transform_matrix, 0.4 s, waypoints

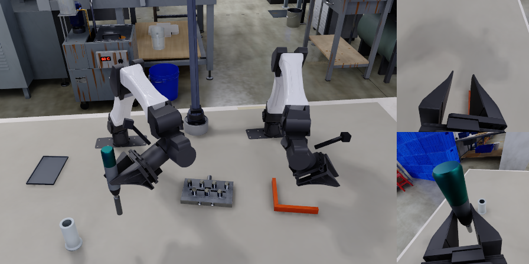R 532 -250 240, 50 -79 -36, -85 -53 -2, 30. L 456 384 107, 19 58 -79, 95 -31 0, 40. Camera 1211 -80 847, -81 6 -58, 8 100 -1
right matrix: 0.176 -0.849 0.498 0.532 -0.320 -0.527 -0.787 -0.250 0.931 -0.021 -0.365 0.240; gripper: 0.030
left matrix: 0.243 0.952 0.186 0.456 0.755 -0.306 0.580 0.384 0.609 -0.001 -0.793 0.107; gripper: 0.040

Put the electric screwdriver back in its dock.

right matrix: 0.096 -0.965 0.242 0.536 -0.350 -0.260 -0.900 -0.395 0.932 0.002 -0.363 0.245; gripper: 0.020
left matrix: 0.243 0.952 0.184 0.457 0.755 -0.305 0.580 0.384 0.609 -0.002 -0.793 0.107
